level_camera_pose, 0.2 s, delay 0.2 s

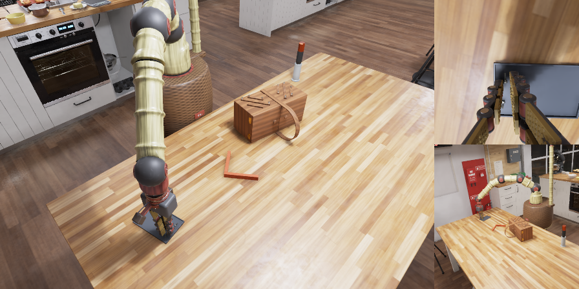R -180 802 487, 0 100 1, -88 0 48, 11. Base. Camera 1587, -2 67 74, 100 2 0
R455700372500600501412500548011 B500500500

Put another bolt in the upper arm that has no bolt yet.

R455701372500600501412500548000
